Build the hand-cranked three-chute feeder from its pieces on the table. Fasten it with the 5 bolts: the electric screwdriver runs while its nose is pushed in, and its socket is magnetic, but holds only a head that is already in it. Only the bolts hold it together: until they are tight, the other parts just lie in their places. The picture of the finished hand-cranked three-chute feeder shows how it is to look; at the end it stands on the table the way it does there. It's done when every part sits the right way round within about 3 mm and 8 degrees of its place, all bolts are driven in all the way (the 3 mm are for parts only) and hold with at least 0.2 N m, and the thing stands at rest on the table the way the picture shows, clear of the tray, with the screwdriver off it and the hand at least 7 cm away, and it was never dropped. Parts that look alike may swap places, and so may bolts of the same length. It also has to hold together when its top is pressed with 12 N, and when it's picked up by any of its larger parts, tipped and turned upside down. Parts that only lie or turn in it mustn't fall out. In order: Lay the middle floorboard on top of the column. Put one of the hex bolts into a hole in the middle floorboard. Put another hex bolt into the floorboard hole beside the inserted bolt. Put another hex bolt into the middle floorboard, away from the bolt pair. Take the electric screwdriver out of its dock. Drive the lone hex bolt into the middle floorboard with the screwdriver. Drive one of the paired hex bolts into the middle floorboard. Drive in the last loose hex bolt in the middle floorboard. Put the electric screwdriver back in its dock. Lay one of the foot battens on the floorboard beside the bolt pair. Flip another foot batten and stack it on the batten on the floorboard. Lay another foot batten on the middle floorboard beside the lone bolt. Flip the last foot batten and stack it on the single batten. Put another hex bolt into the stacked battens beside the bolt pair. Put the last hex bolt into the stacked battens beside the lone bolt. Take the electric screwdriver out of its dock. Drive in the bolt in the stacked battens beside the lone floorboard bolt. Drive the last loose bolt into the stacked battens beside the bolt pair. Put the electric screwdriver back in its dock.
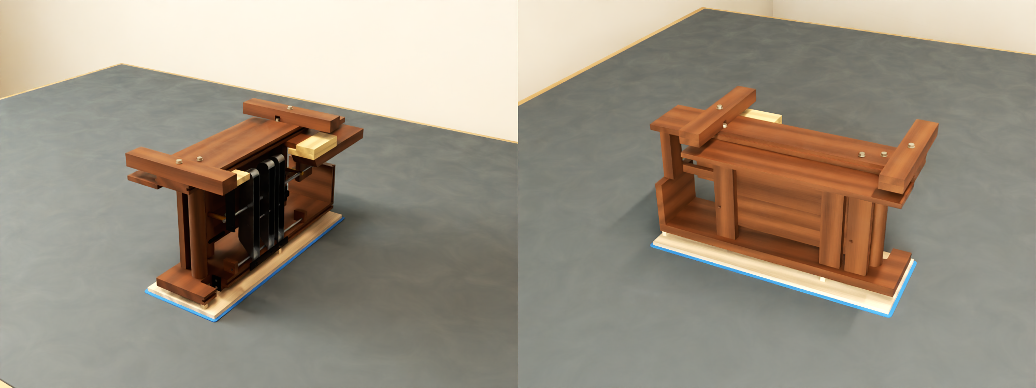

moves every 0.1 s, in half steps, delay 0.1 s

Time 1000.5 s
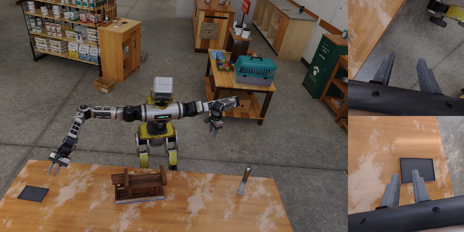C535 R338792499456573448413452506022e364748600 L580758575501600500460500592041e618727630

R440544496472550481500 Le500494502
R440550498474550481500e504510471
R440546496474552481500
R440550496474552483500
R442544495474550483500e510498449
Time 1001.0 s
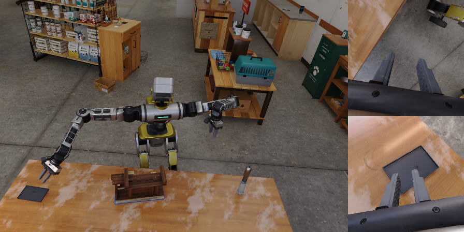C535 R322806498445571455422476557022e365750592 L580758575501600500460500592041e618727630

R449542498476546482500
R459536500481536486500
R471536500488526490500e512504461
R477538497493514495500
R482540491
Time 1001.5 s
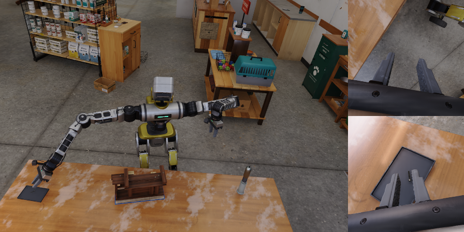C535 R309816498440571463447499585022e369751580 L580758575501600500460500592041e618726631

R488534492
R495522495500500500500e511504475
R498508498
hold
R500502500
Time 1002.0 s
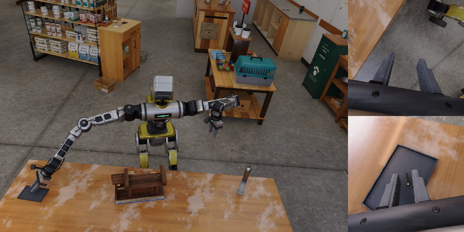C535 R306824496439571463449500586022e372752572 L580758575501600500460500592041e618725631

hold
hold
hold
hold
hold
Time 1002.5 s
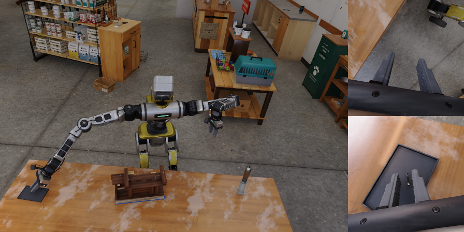C535 R306824496439571463448500586022e372753572 L580758575501600500460500592041e618726631

hold
hold
hold
hold
hold
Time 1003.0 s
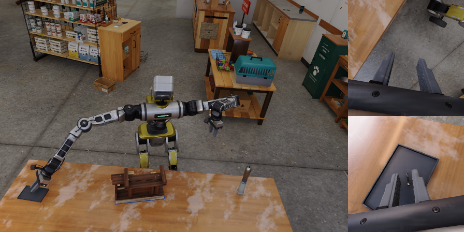C535 R306824496439571463448500586022e372753572 L580758575501600500460500592041e618726631

hold
hold
hold
hold
hold
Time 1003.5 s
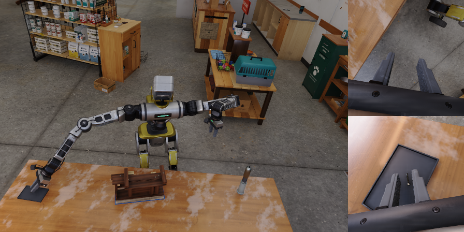C535 R306824496439571463448500586022e372753572 L580758575501600500460500592041e618726631

hold
hold
hold
hold
hold
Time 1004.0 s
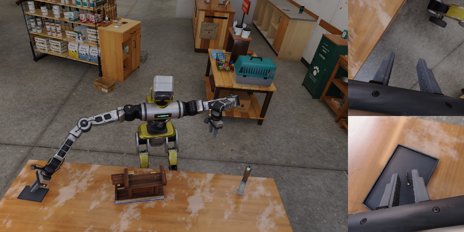C535 R306824496439571463448500586022e372753572 L580758575501600500460500592041e618726631

hold
hold
hold
hold
hold
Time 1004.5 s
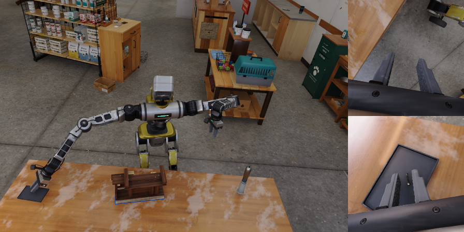C535 R306824496439571463448500586022e372753572 L580758575501600500460500592041e618726631

R500502500500500500494
R500508502
R503514504
R502512502500502500500
R502510500
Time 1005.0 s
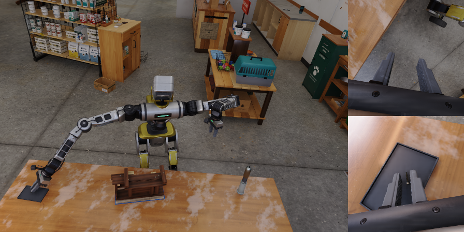C535 R306825496439571463449500586016e372753572 L580758575501600500460500592041e618726631

R500508500
R500508500
R502508500
R502506500
hold
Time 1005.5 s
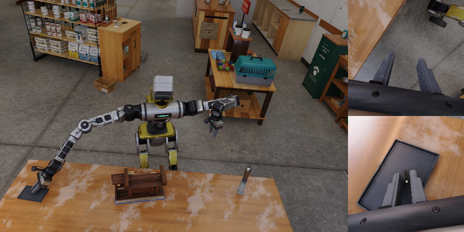C535 R306827496439570464449500586016e373754570 L580758575501600500460500592041e618726631

hold
hold
hold
hold
hold
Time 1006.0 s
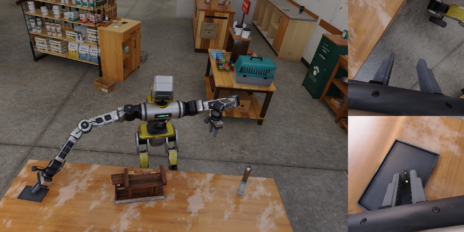C535 R306827496439570464449500586016e373754570 L580758575501600500460500592041e618726631

hold
R500506500502500500484
hold
hold
R500506500500500498500
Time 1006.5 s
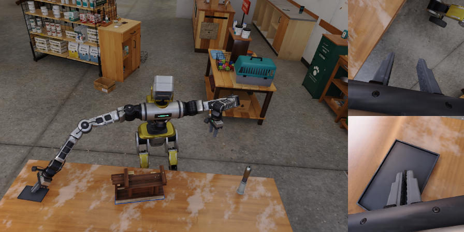C535 R306827496439570464449500586006e373754570 L580758575501600500460500592041e618726631

hold
hold
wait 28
R502502502
R505490503
R509476506
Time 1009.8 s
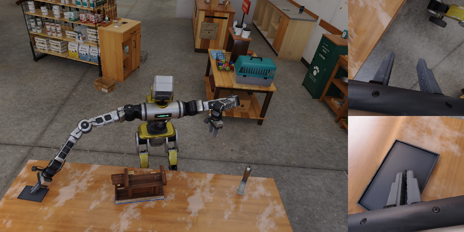C535 R307827497439571464449500586006e372753571 L580758575501600500460500592041e618726631

R516460507
R524458505501500496500
R539468502502502489500
R559476500505506483500
R580476500507508476500
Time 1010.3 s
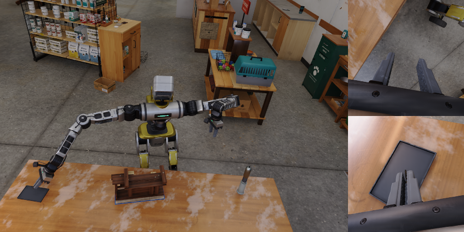C535 R314818498442574466450502587006e368749580 L580758575501600500460500592041e618726631

R596474503508510470500
R607472505508510468500
R607472507510510467500
R605472505510510467500
R605472503509510465500
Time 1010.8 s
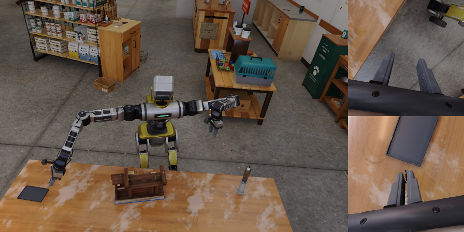C535 R340811499462589476460507591006e367747583 L580758575501600500460500592041e618726631

R604468499509510465500
R606466497509510465500
R607466497510510467500
R608466499510512467500
R612466500509512465500
